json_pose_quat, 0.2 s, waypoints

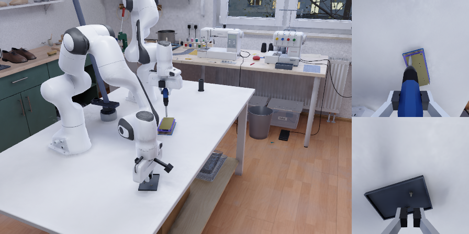R 567 -499 805, -1 0 -100, 5 -100 0, 8. L 359 79 951, 0 -1 -100, 100 0 0, 28. Camera 1158 -1452 1587, -40 82 -42, 90 42 -2
{"right": {"position": [0.567, -0.499, 0.805], "rotation": [0.001, 1.000, 0.024, -0.003], "gripper": 0.008}, "left": {"position": [0.359, 0.079, 0.951], "rotation": [0.003, 0.706, 0.708, -0.005], "gripper": 0.028}}

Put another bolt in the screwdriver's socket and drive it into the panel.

{"right": {"gripper": 0.009}, "left": {"position": [0.358, 0.079, 0.952], "gripper": 0.000}}
